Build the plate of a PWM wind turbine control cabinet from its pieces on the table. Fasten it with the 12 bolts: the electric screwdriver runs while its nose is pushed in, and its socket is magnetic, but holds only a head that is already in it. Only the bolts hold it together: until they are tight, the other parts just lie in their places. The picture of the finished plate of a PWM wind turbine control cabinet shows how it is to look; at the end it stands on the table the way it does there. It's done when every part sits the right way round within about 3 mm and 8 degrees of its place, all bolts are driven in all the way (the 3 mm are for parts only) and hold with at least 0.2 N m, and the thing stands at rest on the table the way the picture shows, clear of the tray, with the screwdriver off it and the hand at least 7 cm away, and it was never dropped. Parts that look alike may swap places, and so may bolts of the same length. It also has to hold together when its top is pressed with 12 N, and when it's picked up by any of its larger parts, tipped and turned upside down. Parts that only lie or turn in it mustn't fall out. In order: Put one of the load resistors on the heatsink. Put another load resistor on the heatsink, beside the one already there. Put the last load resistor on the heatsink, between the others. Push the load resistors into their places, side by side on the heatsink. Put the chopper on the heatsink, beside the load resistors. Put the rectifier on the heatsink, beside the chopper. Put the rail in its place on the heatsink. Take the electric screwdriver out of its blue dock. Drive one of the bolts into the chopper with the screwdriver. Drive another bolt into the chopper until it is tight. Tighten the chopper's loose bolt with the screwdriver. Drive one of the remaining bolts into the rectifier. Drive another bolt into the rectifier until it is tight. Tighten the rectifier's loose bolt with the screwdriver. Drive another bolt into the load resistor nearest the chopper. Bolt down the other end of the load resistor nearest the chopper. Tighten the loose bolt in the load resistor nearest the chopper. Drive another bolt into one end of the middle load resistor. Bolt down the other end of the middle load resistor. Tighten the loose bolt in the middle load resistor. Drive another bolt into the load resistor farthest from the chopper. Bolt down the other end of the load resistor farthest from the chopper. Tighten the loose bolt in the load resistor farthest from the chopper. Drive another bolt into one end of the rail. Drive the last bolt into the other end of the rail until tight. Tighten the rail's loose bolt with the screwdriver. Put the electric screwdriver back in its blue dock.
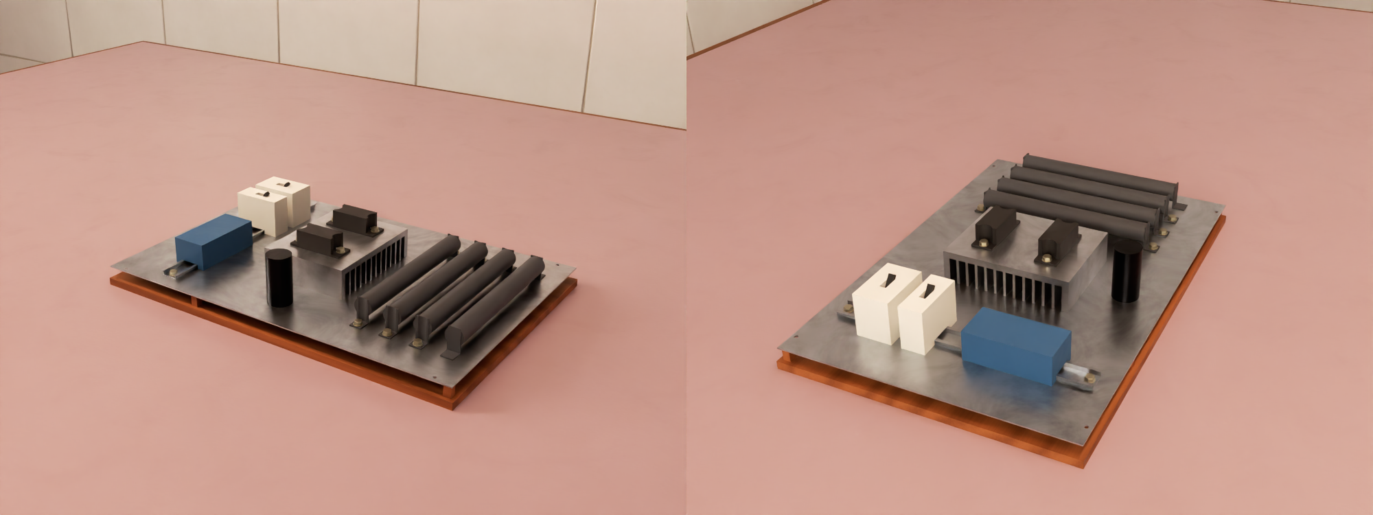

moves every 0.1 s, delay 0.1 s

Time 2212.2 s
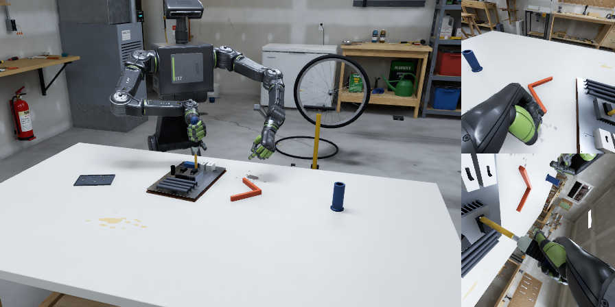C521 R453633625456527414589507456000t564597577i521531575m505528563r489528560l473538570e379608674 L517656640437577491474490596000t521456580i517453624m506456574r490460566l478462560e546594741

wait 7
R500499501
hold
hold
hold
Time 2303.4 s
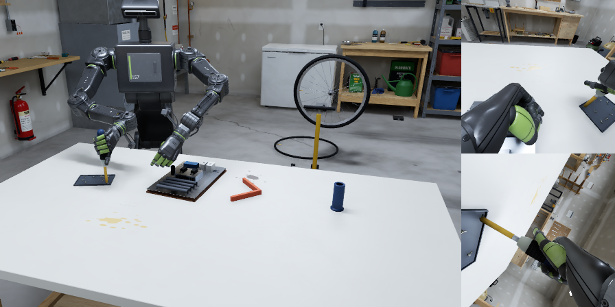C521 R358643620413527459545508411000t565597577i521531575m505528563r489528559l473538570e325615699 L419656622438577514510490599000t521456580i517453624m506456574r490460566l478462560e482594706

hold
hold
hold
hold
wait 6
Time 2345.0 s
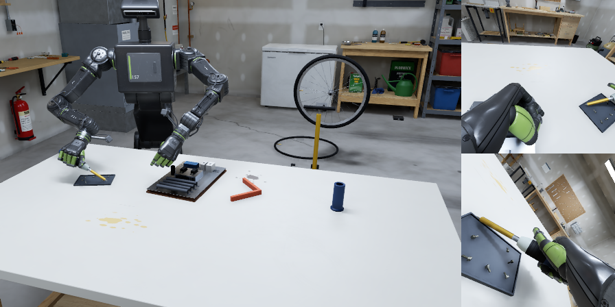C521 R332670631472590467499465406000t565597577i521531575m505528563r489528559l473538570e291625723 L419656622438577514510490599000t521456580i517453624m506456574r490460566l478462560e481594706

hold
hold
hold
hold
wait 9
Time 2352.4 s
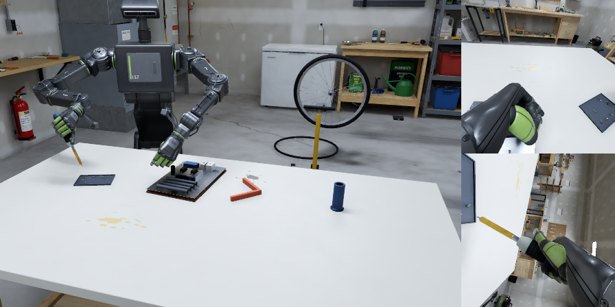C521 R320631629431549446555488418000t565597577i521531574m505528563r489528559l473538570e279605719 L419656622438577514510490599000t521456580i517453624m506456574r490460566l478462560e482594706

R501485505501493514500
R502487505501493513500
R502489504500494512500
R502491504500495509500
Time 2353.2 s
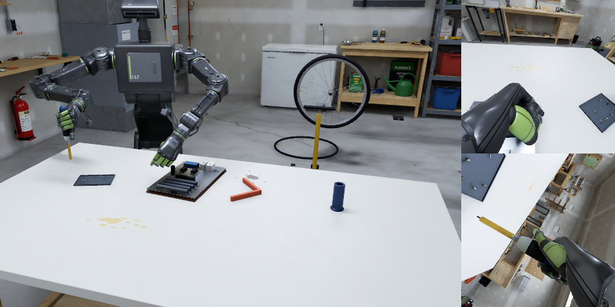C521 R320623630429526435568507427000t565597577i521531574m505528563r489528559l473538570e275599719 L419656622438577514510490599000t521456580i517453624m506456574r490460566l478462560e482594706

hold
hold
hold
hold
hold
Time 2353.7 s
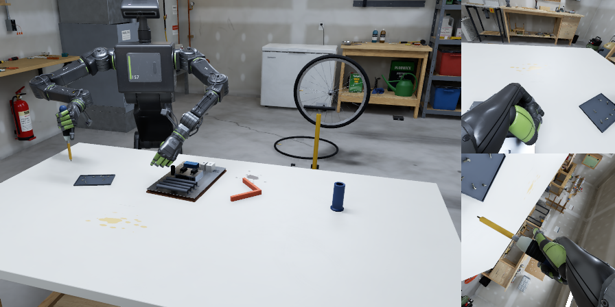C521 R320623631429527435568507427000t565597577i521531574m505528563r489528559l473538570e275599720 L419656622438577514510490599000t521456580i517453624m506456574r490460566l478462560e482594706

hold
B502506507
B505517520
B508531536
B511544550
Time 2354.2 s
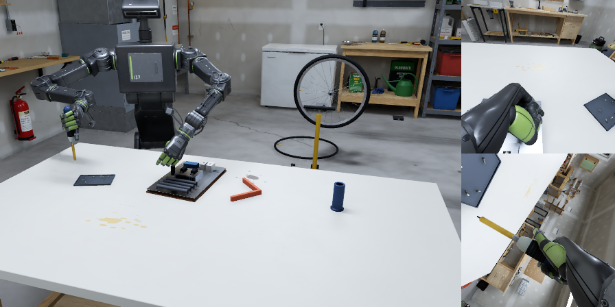C521 R329623627431527432571507430000t565597577i521531574m505528563r489528559l473538570e280599716 L428655622438578512506490599000t521456580i517453624m506456574r490460566l478462560e486594708

B513553561
B513557565
B513556565
B512551559
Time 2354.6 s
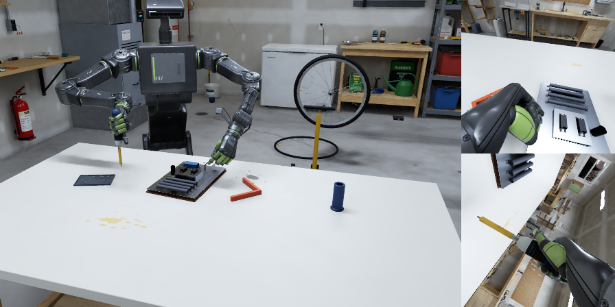C521 R384623615445527421583507444000t565597577i521531574m505528563r489528559l473538570e315600694 L483656629436577500487489599000t521456580i517453624m506456574r490460566l478462560e520594723

B510542549
B508531535
B505517520
hold
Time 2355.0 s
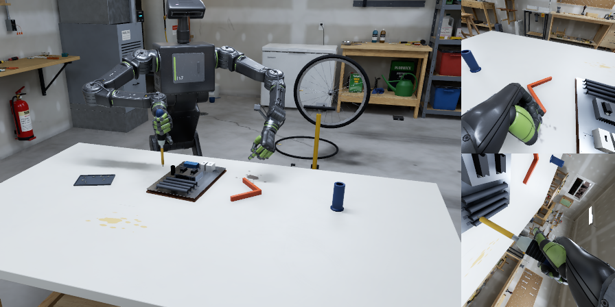C521 R423622614455526414589507456000t565597577i521531574m505528563r489528559l473538570e347599682 L519656640436577491474490596000t521456580i517453624m506456574r490460566l478462560e546594740

hold
hold
hold
hold
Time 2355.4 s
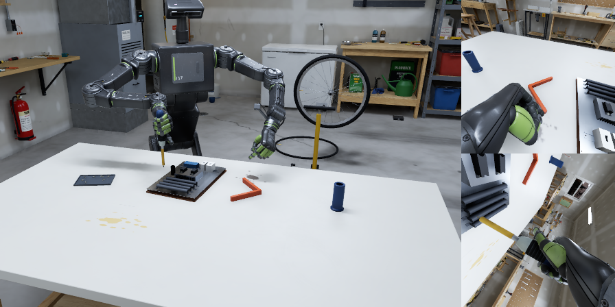C521 R422623613456527414590507456000t565597577i521531574m505528563r489528559l473538570e349599681 L518655640437577491474490596000t521456580i517453624m506456574r490460566l478462560e547594741

hold
hold
hold
hold
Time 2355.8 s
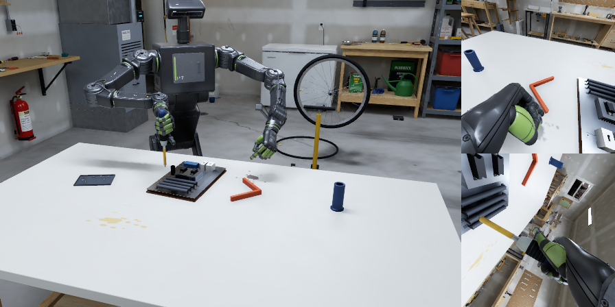C521 R423623613456527414590507456000t565597577i521531574m505528563r489528559l473538570e350599681 L519656640437577491474489596000t521456580i517453624m506456574r490460566l478462560e547594741

hold
hold
hold
hold
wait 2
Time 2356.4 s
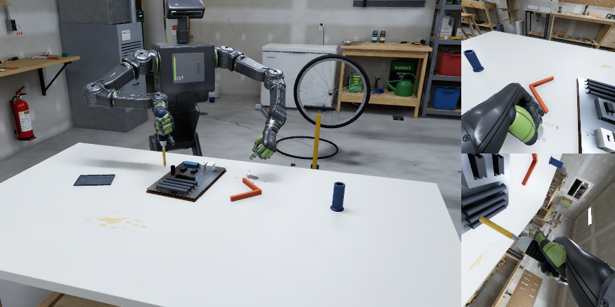C521 R423623613456527414590507456000t565597577i521531574m505528563r489528559l473538570e350599681 L519656640437577491474490596000t521456580i517453624m506456574r490460566l478462560e547594741

hold
hold
hold
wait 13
R500500502
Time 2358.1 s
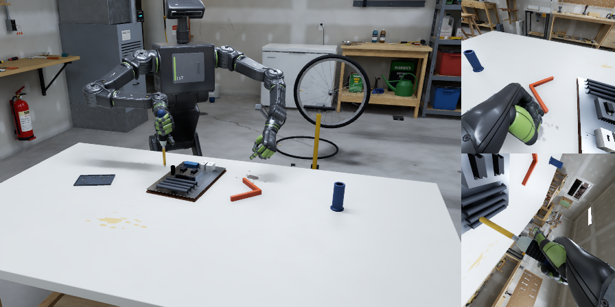C521 R423623613456527414590507456000t565597577i521531574m505528563r489528559l473538570e350599681 L519656640437577491474490596000t521456580i517453624m506456574r490460566l478462560e547594741

R500505502
R499514503501501500500
R499520503
R500519502
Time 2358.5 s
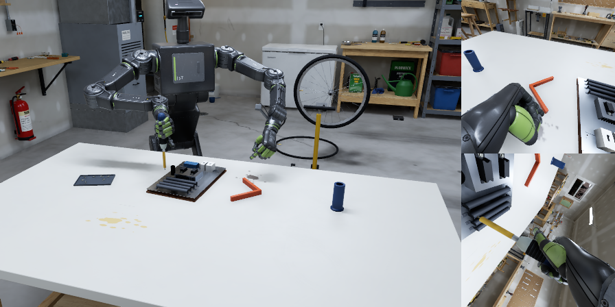C521 R423627614455527415589507455000t565597577i521531574m505528563r489528559l473538570e350601681 L519656640437577491474490596000t521456580i517453624m506456574r490460566l478462560e547594741

R501514502
R501510502
R500507501
hold
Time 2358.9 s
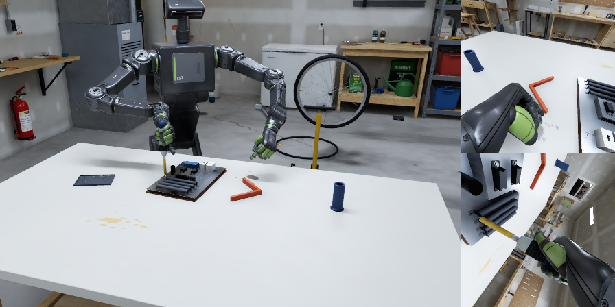C521 R423634614455527415589507455000t565597577i521531574m505528563r489528559l473538570e351604682 L519656640437577491474490596000t521456580i517453624m506456574r490460566l478462560e547594741

hold
hold
hold
hold
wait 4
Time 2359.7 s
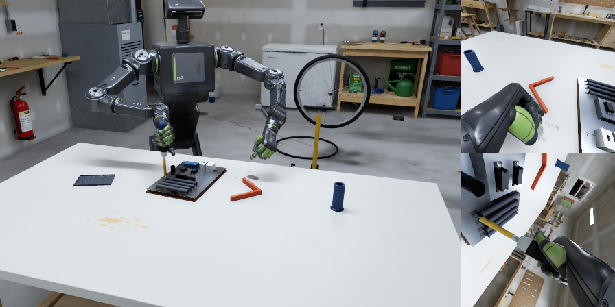C521 R423635614455527415589507455000t565597577i521531574m505528563r489528559l473538570e351605682 L519656640437577491474490596000t521456580i517453624m506456574r490460566l478462560e547594741

hold
hold
hold
hold
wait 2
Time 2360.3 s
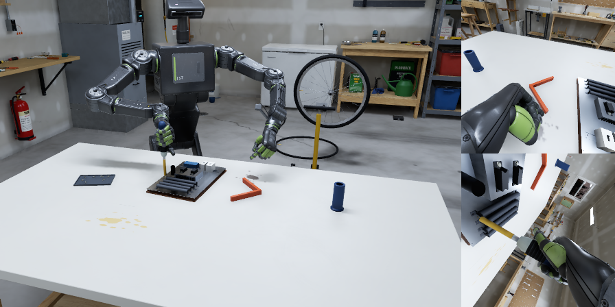C521 R423634614455527415589507455000t565597577i521531574m505528563r489528559l473538570e351605682 L519656640437577491474490596000t521456580i517453624m506456574r490460566l478462560e547594741

hold
hold
hold
hold
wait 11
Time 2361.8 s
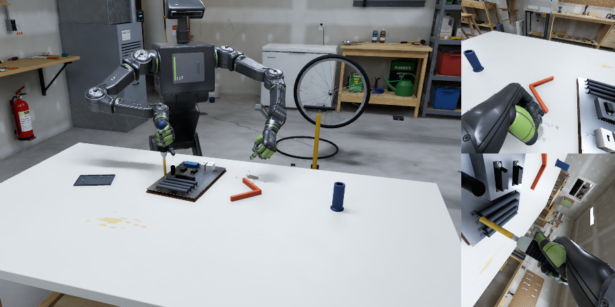C521 R423635614455527415589507455000t565597577i521531574m505528563r489528559l473538570e351605682 L519656640437577491474490596000t521456580i517453624m506456574r490460566l478462560e547594741

hold
hold
hold
hold
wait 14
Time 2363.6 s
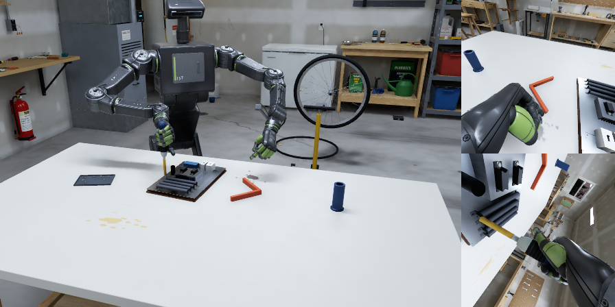C521 R423635614455527415589507455000t565597577i521531574m505528563r489528559l473538570e351605682 L519656640437577491474490596000t521456580i517453624m506456574r490460566l478462560e547594741

hold
hold
hold
hold
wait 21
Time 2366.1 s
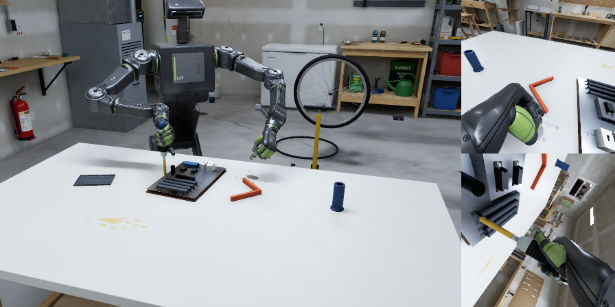C521 R423635614455527415589507455000t565597577i521531574m505528563r489528559l473538570e351605682 L519656640437577491474490596000t521456580i517453624m506456574r490460566l478462560e547594741

hold
hold
hold
hold
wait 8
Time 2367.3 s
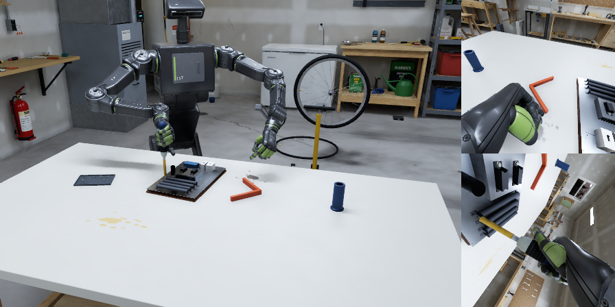C521 R423635614455527415589507455000t565597577i521531574m505528563r489528559l473538570e351605682 L519656640437577491474490596000t521456580i517453624m506456574r490460566l478462560e547594741

hold
hold
hold
hold
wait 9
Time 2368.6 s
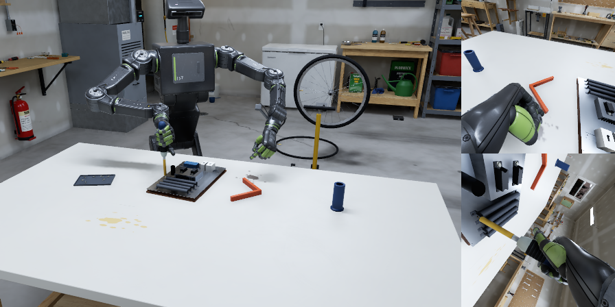C521 R423635614455527415589507455000t565597577i521531574m505528563r489528559l473538570e351605682 L519656640437577491474490596000t521456580i517453624m506456574r490460566l478462560e547594741

hold
hold
hold
hold
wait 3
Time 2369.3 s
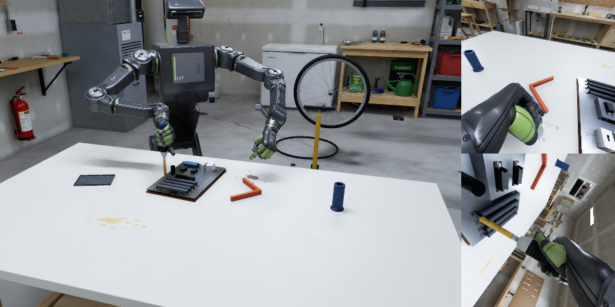C521 R423635614455527415589507455000t565597577i521531574m505528563r489528559l473538570e351605682 L519656640437577491474490596000t521456580i517453624m506456574r490460566l478462560e547594741

hold
hold
hold
hold
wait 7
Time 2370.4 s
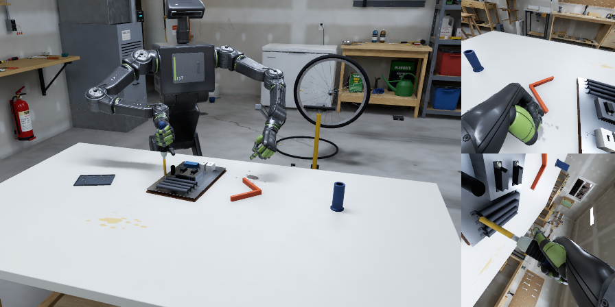C521 R423634614455527415589507455000t565597577i521531574m505528563r489528559l473538570e351605682 L519656640437577491474490596000t521456580i517453624m506456574r490460566l478462560e547594741

hold
hold
hold
hold
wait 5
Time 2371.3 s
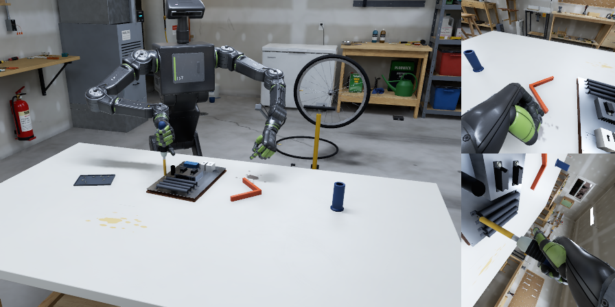C521 R423635614455527415589507455000t565597577i521531574m505528563r489528559l473538570e351605682 L519656640437577491474490596000t521456580i517453624m506456574r490460566l478462560e547594741

hold
hold
hold
hold
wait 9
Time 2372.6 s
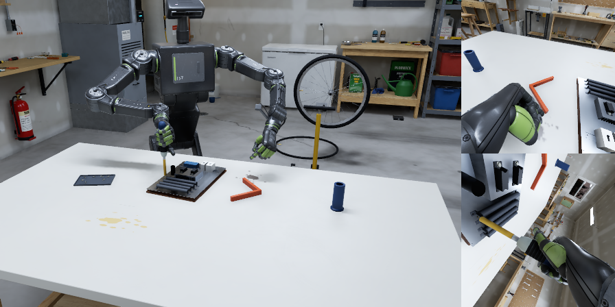C521 R423635614455527415589507455000t565597577i521531574m505528563r489528559l473538570e351605682 L519656640437577491474490596000t521456580i517453624m506456574r490460566l478462560e547594741

hold
hold
hold
hold
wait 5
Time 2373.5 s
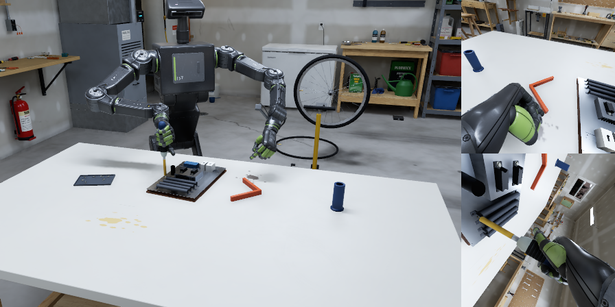C521 R423635614455527415589507455000t565597577i521531574m505528563r489528559l473538570e351605682 L519656640437577491474490596000t521456580i517453624m506456574r490460566l478462560e547594741

hold
hold
hold
hold
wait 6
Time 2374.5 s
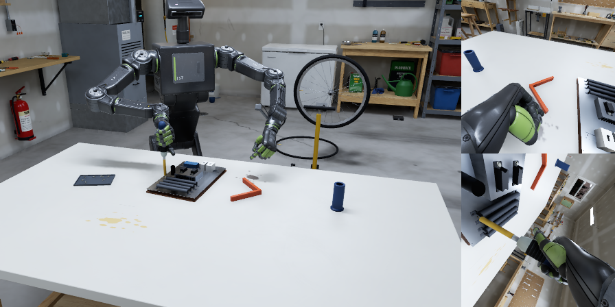C521 R423635614455527415589507455000t565597577i521531574m505528563r489528559l473538570e351605682 L519656640437577491474490596000t521456580i517453624m506456574r490460566l478462560e547594741

hold
hold
hold
hold
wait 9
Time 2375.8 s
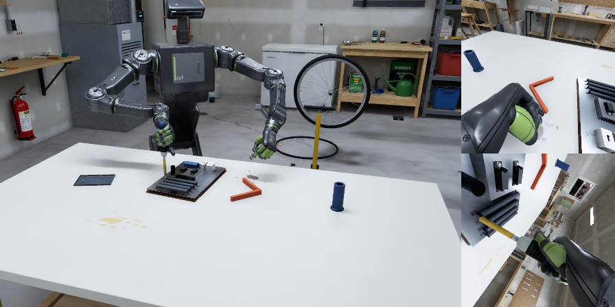C521 R423635614455527415589507455000t565597577i521531574m505528563r489528559l473538570e351605682 L519656640437577491474490596000t521456580i517453624m506456574r490460566l478462560e547594741

hold
hold
hold
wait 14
R500501501
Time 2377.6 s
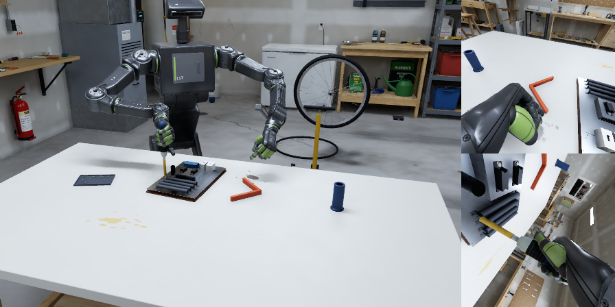C521 R423634614455527415589507455000t565597577i521531574m505528563r489528559l473538570e351605682 L519656640437577491474490596000t521456580i517453624m506456574r490460566l478462560e547594741

R500504500
R499505500
R499504500500500499500
hold
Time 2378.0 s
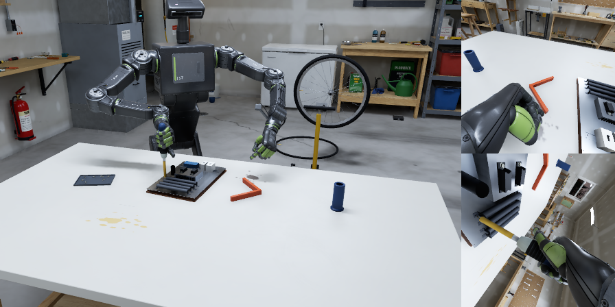C521 R423636614455527415589507455000t565597577i521531574m505528563r489528559l473538570e351605683 L519656640437577491474490596000t521456580i517453624m506456574r490460566l478462560e547594741

R500500501
R500500501
R500500502
hold
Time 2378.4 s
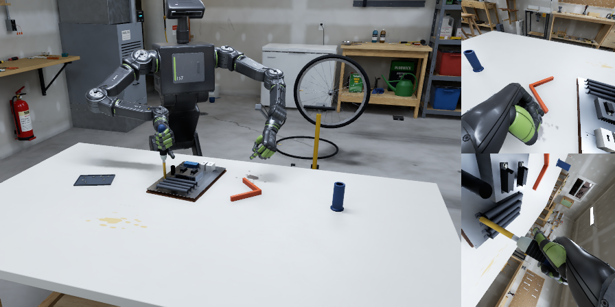C521 R422638613455527415589507455000t565597577i521531574m505528563r489528559l473538570e351606683 L519656640437577491474490596000t521456580i517453624m506456574r490460566l478462560e547594741

R500499502
R500499501
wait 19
R500498501
hold
R501497501
hold
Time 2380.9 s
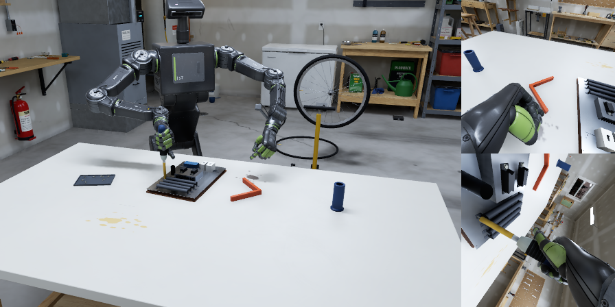C521 R422638613455527415589507455000t565597577i521531574m505528563r489528559l473538570e351606683 L519656640437577491474490596000t521456580i517453624m506456574r490460566l478462560e547594741

R501497501
R501498500
hold
R500499501
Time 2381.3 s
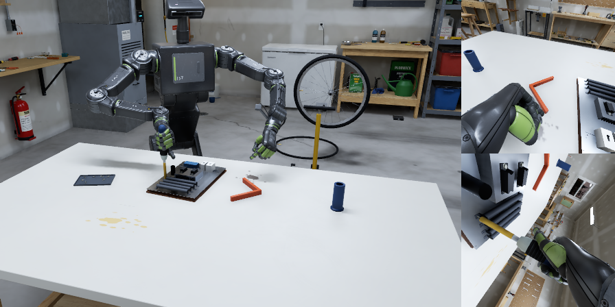C521 R423638613455527415589507455000t565597577i521531574m505528563r489528559l473538570e351606683 L519656640437577491474490596000t521456580i517453624m506456574r490460566l478462560e547594741

hold
hold
hold
hold
hold
hold
hold
hold
hold
hold
R500499501
hold
R500498501
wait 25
R500499500
R500500500
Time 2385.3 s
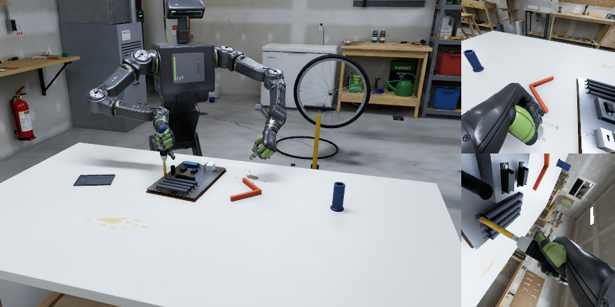C521 R423638613455527415589507455000t565597577i521531574m505528563r489528559l473538570e351606683 L519656640437577491474490596000t521456580i517453624m506456574r490460566l478462560e547594741

R500500500
R500500501
R500500501
R500500501
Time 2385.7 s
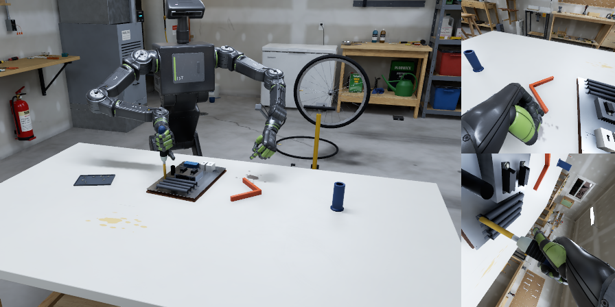C521 R423639613455527415589507455000t565597577i522531574m505528563r489528559l473538570e352607683 L519656640437577491474490596000t521456580i517453624m506456574r490460566l478462560e547594741

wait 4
R501500502
hold
hold
R500500502
R499499502
hold
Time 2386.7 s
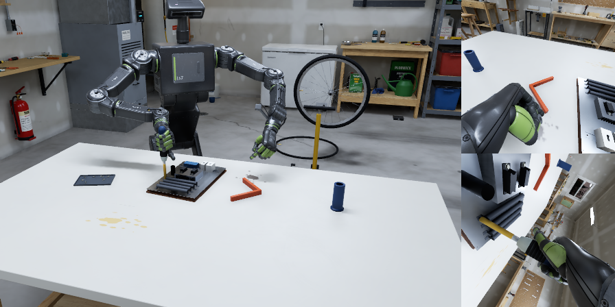C521 R423639613455527415589507455000t565597577i521531574m505528563r489528559l473538570e352607683 L519656640437577491474490596000t521456580i517453624m506456574r490460566l478462560e547594741

R499499500
R500499500
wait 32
R500500501
R499500500
R499502500
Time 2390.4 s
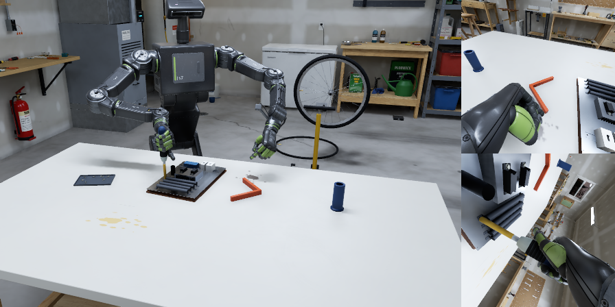C521 R423639613455528415589507456000t565597577i521531574m505528563r489528559l473538570e352607683 L519656640437577491474490596000t521456580i517453624m506456574r490460566l478462560e547594741

R499503500
R499503501
R499503501
hold
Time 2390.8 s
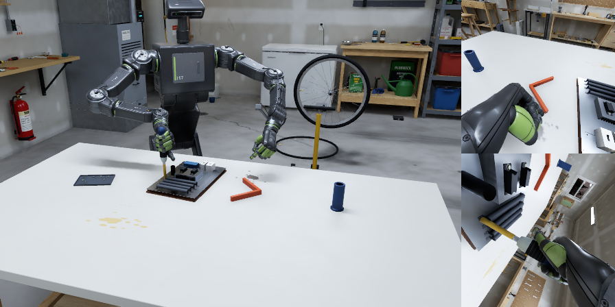C521 R422640613456528415589507456000t565597577i521531574m505528563r489528559l473538570e351607683 L519656640437577491474490596000t521456580i517453624m506456574r490460566l478462560e547594741

hold
hold
hold
R500502501
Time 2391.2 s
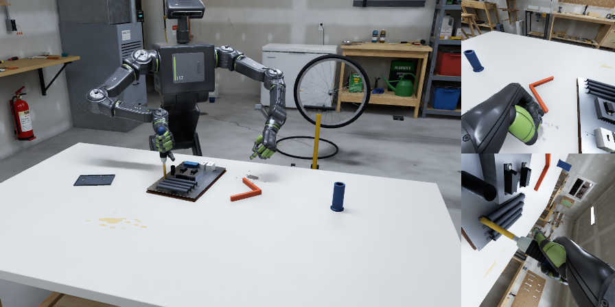C521 R422640613456528415589507456000t565597577i521531574m505528563r489528559l473538570e351607683 L519656640437577491474490596000t521456580i517453624m506456574r490460566l478462560e547594741

hold
hold
hold
hold
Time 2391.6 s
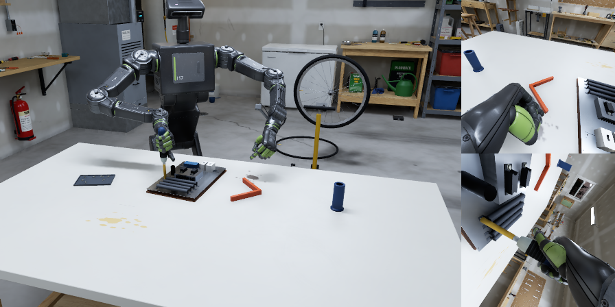C521 R422640613456528415589507456000t565597577i521531574m505528563r489528559l473538570e352607683 L519656640437577491474490596000t521456580i517453624m506456574r490460566l478462560e547594741

hold
hold
hold
hold
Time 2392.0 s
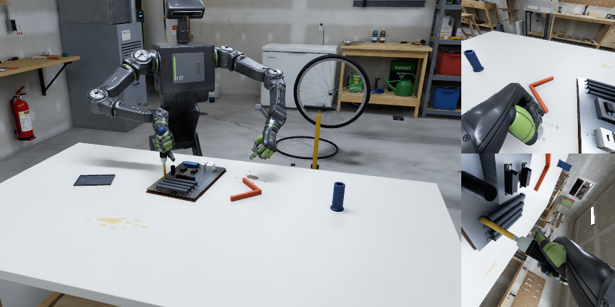C521 R422640613456528415589507456000t565597577i521531574m505528563r489528559l473538570e352607683 L519656640437577491474490596000t521456580i517453624m506456574r490460566l478462560e547594741

hold
hold
hold
hold
